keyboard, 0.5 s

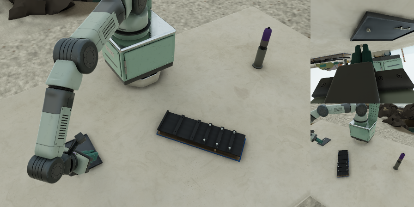R -223 857 583, 36 68 64, -87 0 49, 6. Camera 898, -1 72 69, 100 1 0

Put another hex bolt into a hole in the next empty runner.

> d60 r30 w25 k10 q14 j4 x6
